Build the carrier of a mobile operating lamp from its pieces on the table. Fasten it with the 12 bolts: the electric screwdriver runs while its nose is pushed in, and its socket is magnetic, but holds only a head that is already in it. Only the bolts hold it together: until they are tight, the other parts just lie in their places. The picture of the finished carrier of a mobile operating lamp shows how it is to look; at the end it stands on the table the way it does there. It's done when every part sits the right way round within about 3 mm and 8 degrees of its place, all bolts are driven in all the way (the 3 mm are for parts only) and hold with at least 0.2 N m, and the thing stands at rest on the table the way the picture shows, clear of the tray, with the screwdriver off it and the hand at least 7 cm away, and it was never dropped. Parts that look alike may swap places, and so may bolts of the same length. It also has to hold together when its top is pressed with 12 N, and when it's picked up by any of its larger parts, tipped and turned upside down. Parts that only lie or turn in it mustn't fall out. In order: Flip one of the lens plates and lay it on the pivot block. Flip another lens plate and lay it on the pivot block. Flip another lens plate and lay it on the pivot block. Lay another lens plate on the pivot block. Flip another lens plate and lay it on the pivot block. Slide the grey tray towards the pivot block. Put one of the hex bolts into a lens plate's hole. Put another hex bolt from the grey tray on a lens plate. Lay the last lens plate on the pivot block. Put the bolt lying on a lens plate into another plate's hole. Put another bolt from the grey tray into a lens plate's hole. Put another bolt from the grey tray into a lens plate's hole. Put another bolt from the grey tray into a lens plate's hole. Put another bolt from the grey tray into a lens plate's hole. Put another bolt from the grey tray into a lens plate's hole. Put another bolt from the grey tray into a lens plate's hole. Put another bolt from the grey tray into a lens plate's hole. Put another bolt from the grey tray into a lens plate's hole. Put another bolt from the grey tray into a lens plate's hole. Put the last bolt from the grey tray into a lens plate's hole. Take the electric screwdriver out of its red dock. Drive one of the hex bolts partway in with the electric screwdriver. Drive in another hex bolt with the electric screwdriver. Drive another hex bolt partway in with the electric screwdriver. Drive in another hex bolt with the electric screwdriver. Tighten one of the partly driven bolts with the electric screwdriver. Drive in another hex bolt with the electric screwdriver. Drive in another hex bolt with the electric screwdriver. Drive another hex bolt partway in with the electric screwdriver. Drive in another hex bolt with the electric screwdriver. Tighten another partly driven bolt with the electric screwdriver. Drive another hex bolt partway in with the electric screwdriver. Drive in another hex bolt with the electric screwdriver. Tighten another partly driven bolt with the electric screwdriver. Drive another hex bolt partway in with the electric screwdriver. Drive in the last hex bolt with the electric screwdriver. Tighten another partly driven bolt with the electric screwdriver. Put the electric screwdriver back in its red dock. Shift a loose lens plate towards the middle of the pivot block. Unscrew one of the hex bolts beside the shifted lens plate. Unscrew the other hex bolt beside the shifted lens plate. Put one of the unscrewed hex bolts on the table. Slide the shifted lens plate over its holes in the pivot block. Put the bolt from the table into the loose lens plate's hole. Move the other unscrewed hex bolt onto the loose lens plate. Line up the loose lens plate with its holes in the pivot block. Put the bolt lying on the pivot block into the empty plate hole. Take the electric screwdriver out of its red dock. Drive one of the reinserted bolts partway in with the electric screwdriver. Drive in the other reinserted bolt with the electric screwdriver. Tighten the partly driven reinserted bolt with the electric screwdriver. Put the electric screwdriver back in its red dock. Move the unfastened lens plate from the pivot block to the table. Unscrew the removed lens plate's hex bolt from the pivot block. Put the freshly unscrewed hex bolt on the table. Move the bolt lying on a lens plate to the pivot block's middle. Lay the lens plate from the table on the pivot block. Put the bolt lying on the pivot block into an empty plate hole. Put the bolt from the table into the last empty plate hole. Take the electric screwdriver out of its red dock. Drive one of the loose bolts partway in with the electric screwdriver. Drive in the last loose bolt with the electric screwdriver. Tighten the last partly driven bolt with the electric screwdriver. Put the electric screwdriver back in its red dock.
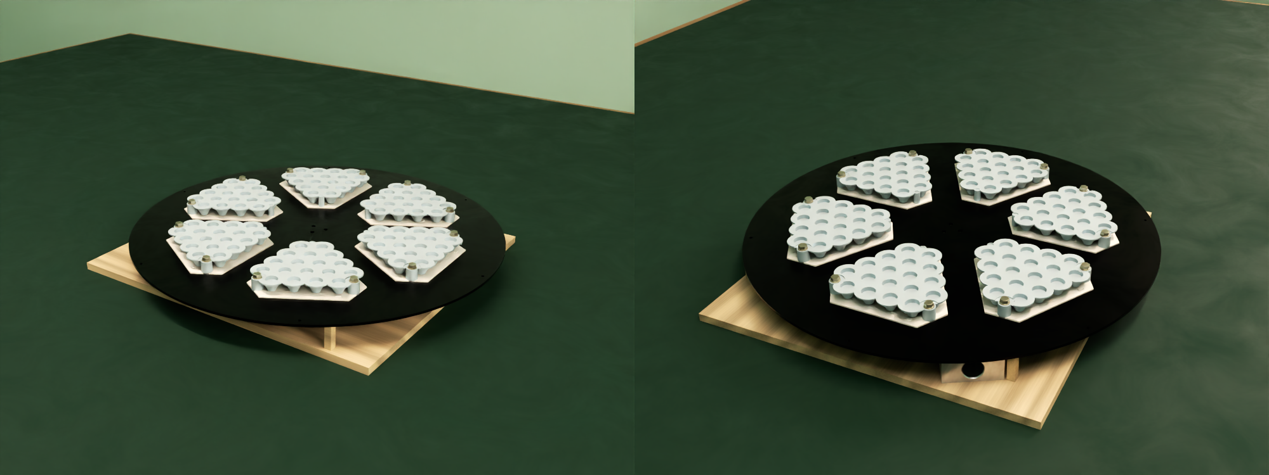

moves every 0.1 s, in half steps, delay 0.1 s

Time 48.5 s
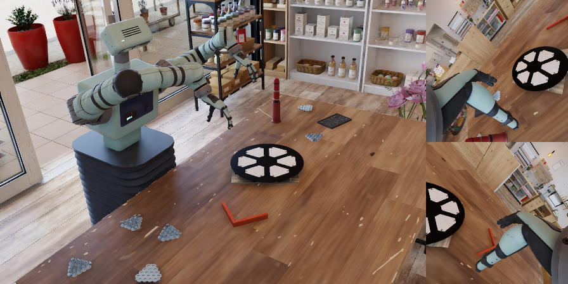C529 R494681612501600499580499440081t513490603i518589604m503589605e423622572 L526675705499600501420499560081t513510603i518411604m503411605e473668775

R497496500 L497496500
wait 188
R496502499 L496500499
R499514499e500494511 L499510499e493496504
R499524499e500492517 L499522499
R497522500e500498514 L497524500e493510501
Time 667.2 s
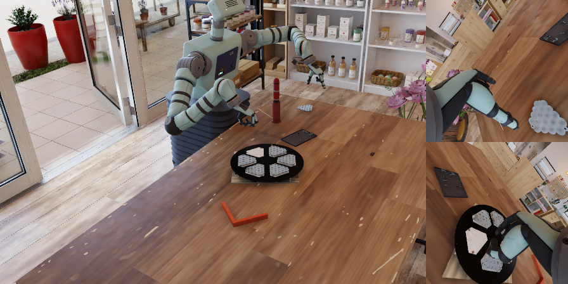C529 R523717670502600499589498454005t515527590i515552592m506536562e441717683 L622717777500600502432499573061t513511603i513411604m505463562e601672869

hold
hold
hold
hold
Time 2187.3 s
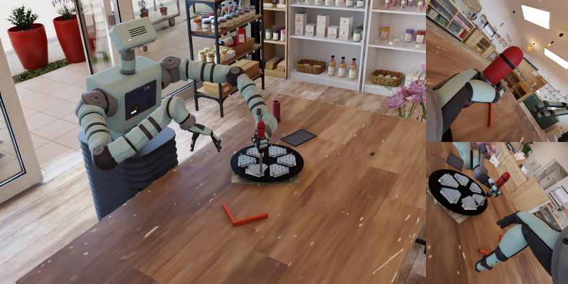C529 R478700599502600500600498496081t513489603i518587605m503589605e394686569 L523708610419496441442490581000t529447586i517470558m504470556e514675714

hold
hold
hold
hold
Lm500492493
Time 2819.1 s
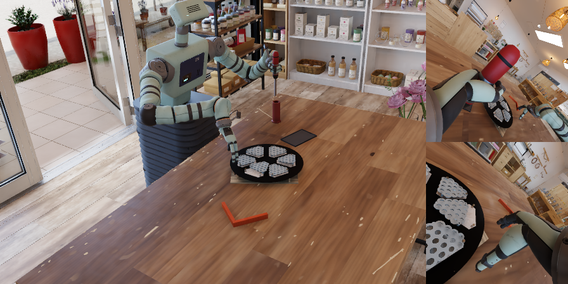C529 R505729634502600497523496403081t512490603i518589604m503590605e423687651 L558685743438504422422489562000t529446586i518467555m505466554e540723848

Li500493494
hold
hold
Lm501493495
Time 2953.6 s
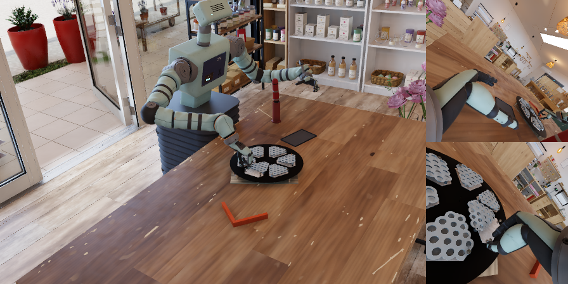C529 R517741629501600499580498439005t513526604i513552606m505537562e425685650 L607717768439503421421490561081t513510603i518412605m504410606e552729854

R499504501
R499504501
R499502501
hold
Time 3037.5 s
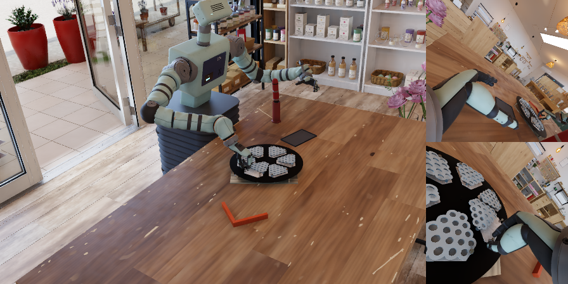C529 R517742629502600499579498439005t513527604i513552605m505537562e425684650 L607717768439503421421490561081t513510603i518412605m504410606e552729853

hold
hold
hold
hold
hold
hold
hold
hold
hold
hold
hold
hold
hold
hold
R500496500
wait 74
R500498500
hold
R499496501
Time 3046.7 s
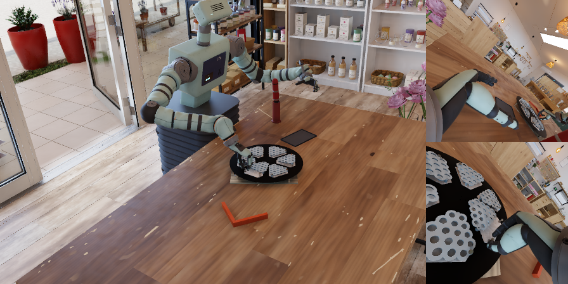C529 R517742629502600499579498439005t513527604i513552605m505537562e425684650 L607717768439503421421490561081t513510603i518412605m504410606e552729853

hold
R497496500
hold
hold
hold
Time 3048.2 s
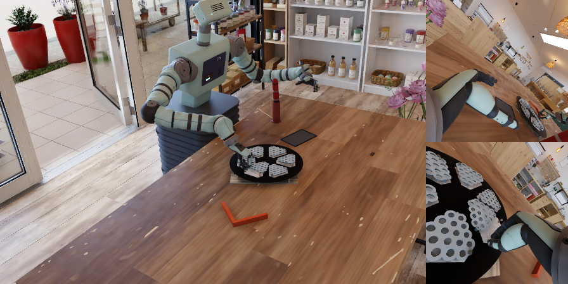C529 R517742629502600499579498439000t513532604i514546605m505537561e425684650 L608717768439503421421490561081t513510603i518412605m504410606e552729853

Rt501510496i502490496m500500497
Rm500500497
hold
Rm500500497
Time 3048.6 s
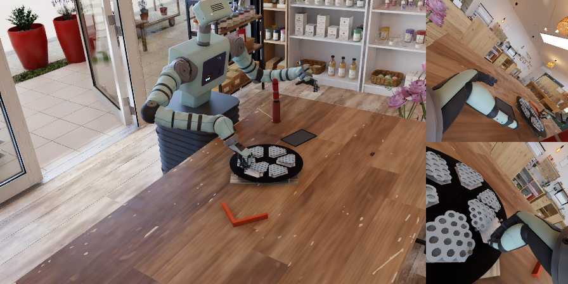C529 R517742629502600499579498439000t512533604i515545605m505537557e425684650 L608717768439503421421490561081t513510603i518412605m504410606e552729853

Rt502509497
Rt502509497i500493497m500500498
Rt502507498i500496499m500500498
Rt500506498i501494498
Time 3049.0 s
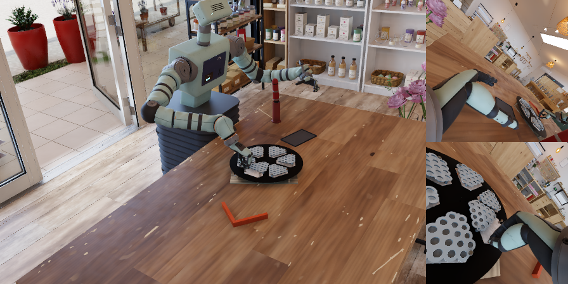C529 R517742629503600499579498439000t514536603i514542604m506537555e425684650 L608717768439503421421490561081t513510603i518412605m504410606e552729853

Rt499505498i501493497m500501498
Rt499503499i501496498
Rm500500501
Ri501495498m500500501
Rt499505499
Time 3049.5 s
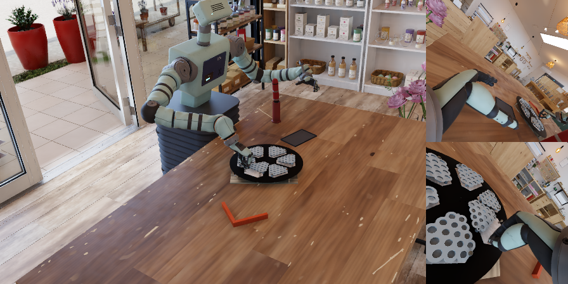C529 R517742629503600499579498439000t515536603i515542604m506537554e425684650 L608717768439503421421490561081t513510603i518412605m504410606e552729853

Rt499506498i500493497
Ri501493497m500500499
hold
hold
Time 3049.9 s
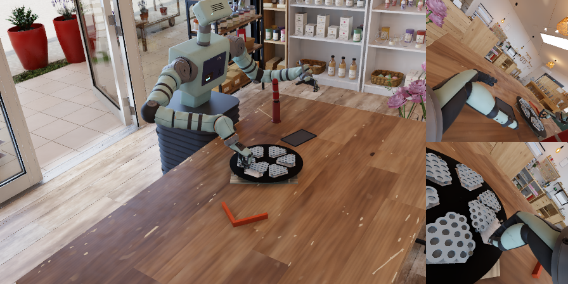C529 R517742629503600499579498439000t515537603i514542604m506538554e425684650 L608717768439503421421490561081t513510603i518412605m504410606e552729853

hold
hold
R497500500
R497498500
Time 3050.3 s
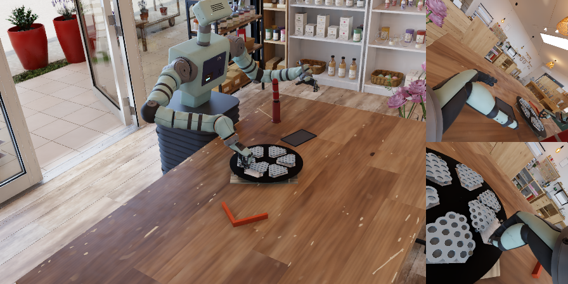C529 R517742629503600499579498439000t515537603i515542604m506537553e425684650 L608717768439503421421490561081t513510603i518412605m504410606e552729853

hold
hold
R497498500
R499498501
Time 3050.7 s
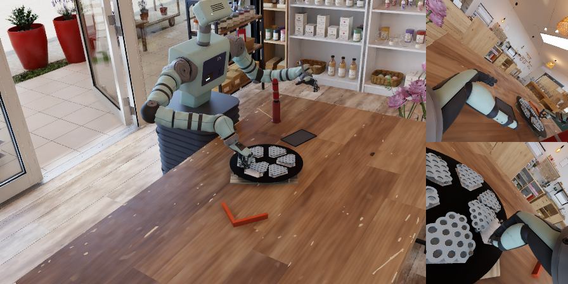C529 R517742629502600499579498439000t514537603i515542604m506537553e425684650 L608717768439503421421490561081t513510603i518412605m504410606e552729853

hold
hold
hold
hold
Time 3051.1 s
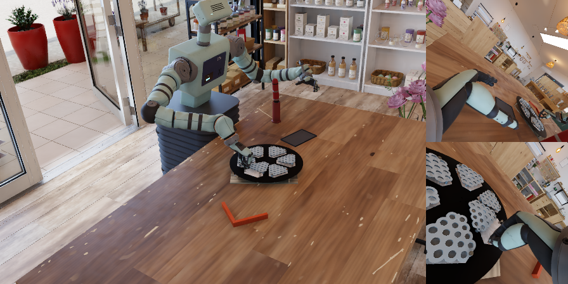C529 R517742629502600499579498439000t514537603i515542604m506537553e425684650 L608717768439503421421490561081t513510603i518412605m504410606e552729853

hold
hold
hold
hold
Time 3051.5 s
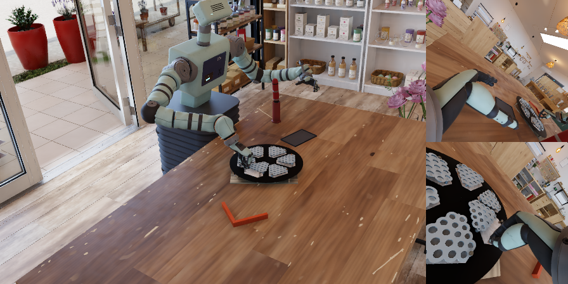C529 R517742629502600499579498439000t513537603i515542604m506537553e425684650 L608717768439503421421490561081t513510603i518412605m504410606e552729853

hold
hold
hold
hold
hold
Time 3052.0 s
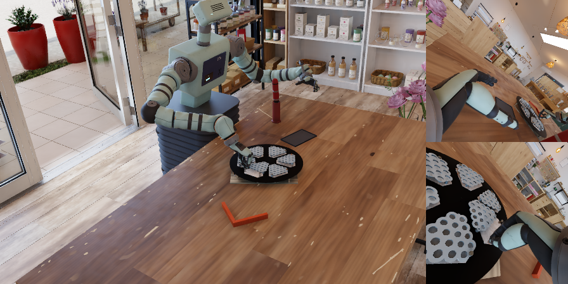C529 R517742629502600499579498439000t513537603i515542604m506537553e425684650 L608717768439503421421490561081t513510603i518412605m504410606e552729853

hold
hold
hold
hold
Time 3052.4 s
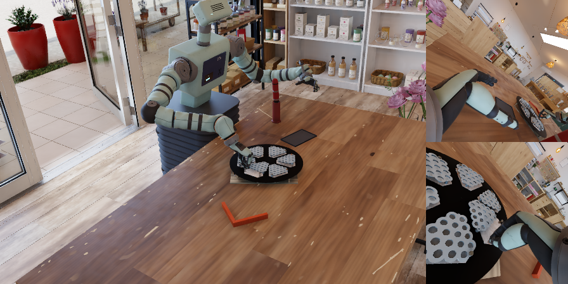C529 R517742629502600499579498439000t513537603i515542604m506537553e425684650 L608717768439503421421490561081t513510603i518412605m504410606e552729853

hold
hold
hold
hold
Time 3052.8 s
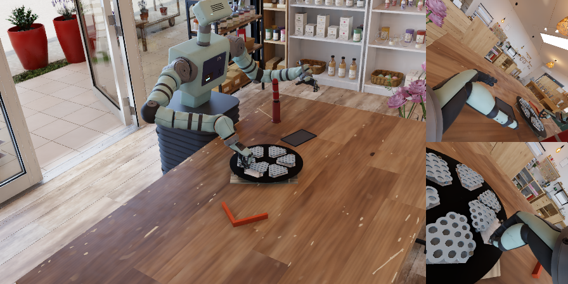C529 R517742629502600499579498439000t513537603i515542604m506537553e425684650 L608717768439503421421490561081t513510603i518412605m504410606e552729853

R499496501500494500500
R499496501500482500500
R497496500500474500500
R497496500500472500500
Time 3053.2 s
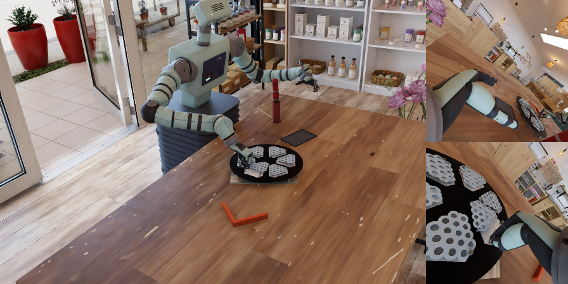C529 R517742629502600500584498446000t513537603i515542604m506537553e425682650 L608717768439503421421490561081t513510603i518412605m504410606e552729853

R500496500500470500500
R500498500500470500500
R499498501499470499500
R497496500499470499500
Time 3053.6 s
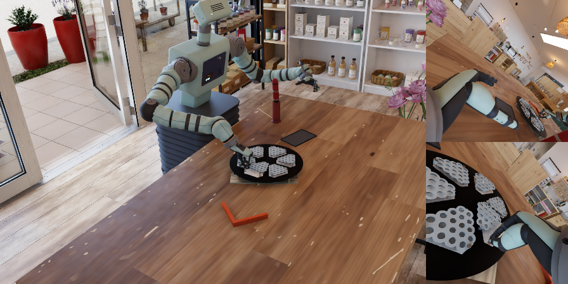C529 R517742629502600500594498466000t513536603i515541604m506537553e425681649 L607717768439503421421490561081t513510603i518412605m504410606e552729853

R499496499500470500500
R500496500499470501500
R499496501500470500500
R499496501500470500500
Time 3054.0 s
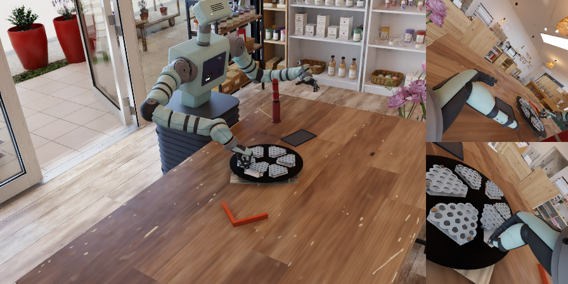C529 R516742629502600500599498489000t514536603i515541604m506537553e426682649 L607717768439503421421490561081t513510603i518412605m504410606e552729853

R499498501500470500500
R499498501500470500500
R500498500500470500500
R499496501500470500500
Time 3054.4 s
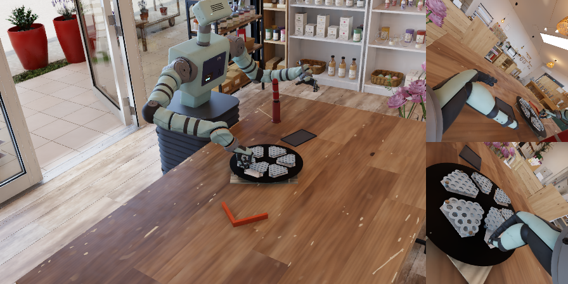C529 R516742629502600500599498512000t514536603i515541604m506537553e428685649 L607717768439503421421490561081t513510603i518412605m504410606e552729853

R497496503500470500500
R499496501500470500500
R500496503500474500500
R500496503500486500500
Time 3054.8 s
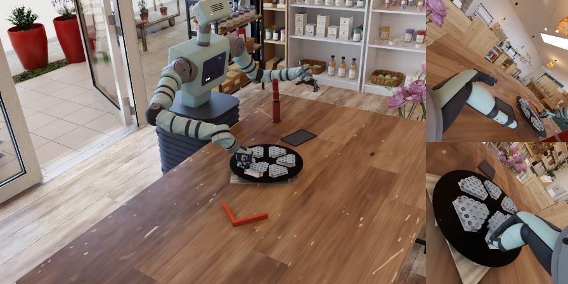C529 R516742629502600501594498534000t514535603i515541603m506537553e431688649 L607717768439503421421490561081t513510603i518412605m504410606e552729853

hold
hold
hold
Rt500506498i500495498
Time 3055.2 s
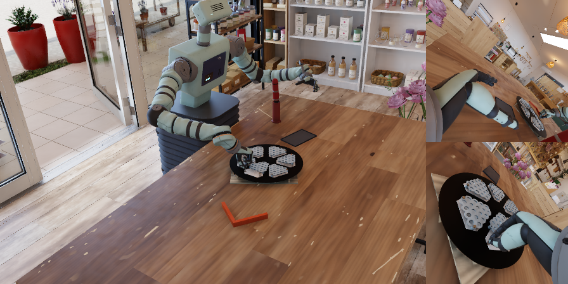C529 R515742629502600501593498537000t514535603i515541603m506537553e431688649 L607717768439503421421490561081t513510603i518412605m504410606e552729853

R499496501t500502499i499500500m500500503
Rt499496500i499506501m500499506
Rt499493501i498509502
Ri499508501m500500505
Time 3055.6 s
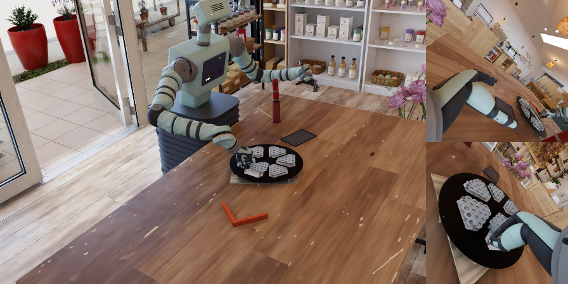C529 R516741629502600501593498537000t513534603i514544604m506537557e431688649 L607717768439503421421490561081t513510603i518412605m504410606e552729853

R499498501i499505501m500500502
Rm500500502
Rm500500502
hold
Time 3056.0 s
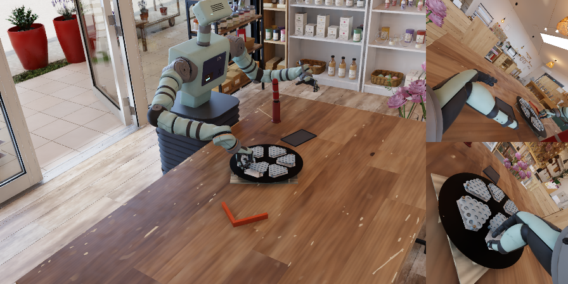C529 R516742629502600501593498537002t513529604i513550605m506537561e431688649 L607717768439503421421490561081t513510603i518412605m504410606e552729853

hold
hold
hold
hold
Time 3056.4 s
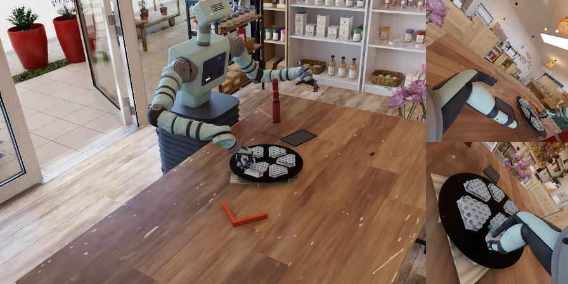C529 R516742629502600501593498537003t513528604i513550605m506537562e431688649 L607717768439503421421490561081t513510603i518412605m504410606e552729853

hold
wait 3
R499496501500506500500
R499496501500524500500
R497498500500538500500
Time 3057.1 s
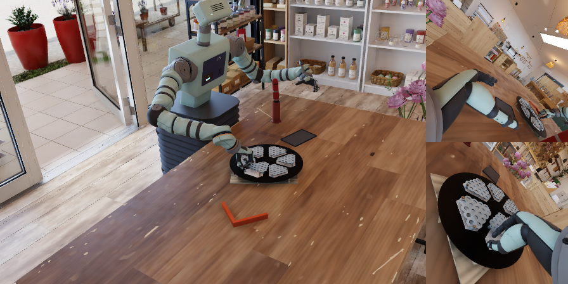C529 R516742629502600501594498533003t513528604i513550605m506537562e430687649 L608717768439503421421490561081t513510603i518412605m504410606e552729853

R497498500500542500500
R499496499500542500500
R499496499499542499500
R497498500499542499500
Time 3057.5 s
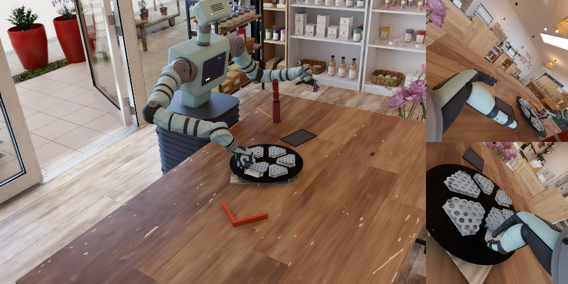C529 R516741629502600500600498501003t513528604i513550605m506537562e426682649 L607717768439503421421490561081t513510603i518412605m504410606e552729853

R499496501500540500500
R500496503501540499500
R499496501501536499500
R499496501500520500500
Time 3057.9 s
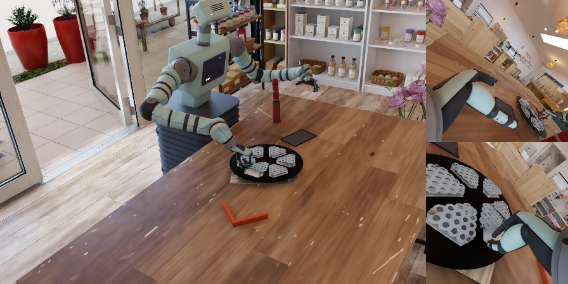C529 R516742629503600500596498471003t513528604i513550605m506537562e424680649 L607717768439503421421490561081t513510603i518412605m504410606e552729853

R499498501
R499498501
hold
hold
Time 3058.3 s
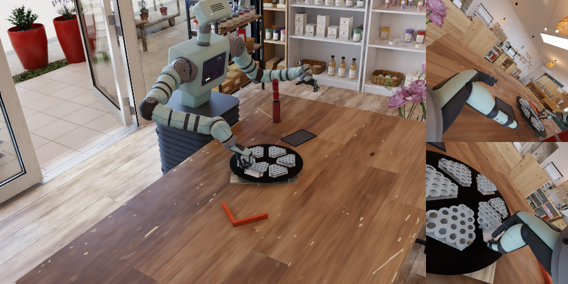C529 R516742629502600500594498466003t513528604i513550605m506537562e424680649 L607717768439503421421490561081t513510603i518412605m504410606e552729853

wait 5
Rt500504500i501495500
Rt500505500
Ri501494500
Rt500505500i500499500
Rt500504500
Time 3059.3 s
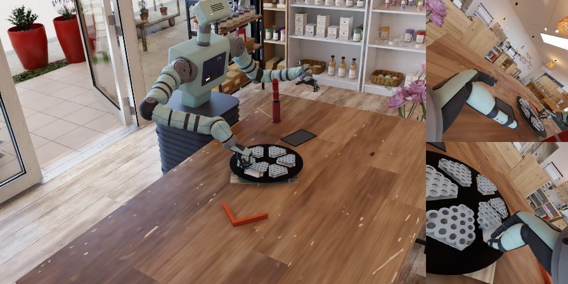C529 R516741629502600500594498466000t513532604i514547606m506537562e424680649 L608717768439503421421490561081t513510603i518412605m504410606e552729853

Rt501506498i501492497
Rt502512495i503484494m500500498
Rt501506497i502490497m500500497
Rt500504498i500494498
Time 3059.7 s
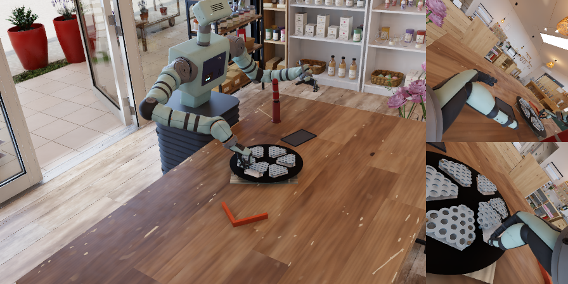C529 R516741629502600500594498466000t513537604i517541604m506537561e424680649 L607717768439503421421490561081t513510603i518412605m504410606e552729853

Rt500503499m500500498
hold
hold
R497498500
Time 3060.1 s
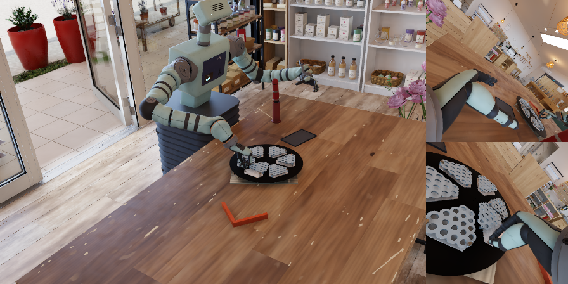C529 R516741630502600500594498466000t512535604i515541604m506537559e424680649 L608717768439503421421490561081t513510603i518412605m504410606e552729853

Rt501505498
R497498500t501506498i501494498
Rt501507497i501493497m500500499
Rt501508497i501492496
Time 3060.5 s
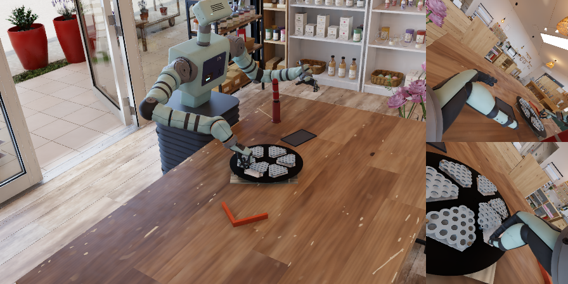C529 R516741630502600500594498466000t512536604i515541605m506537559e424680649 L608717768439503421421490561081t513510603i518412605m504410606e552729853

R499498501t501509497i501491496
Rt502510496i502490495m500500499
Rt502511496i502489495m500500498
Rt502511495i501488494
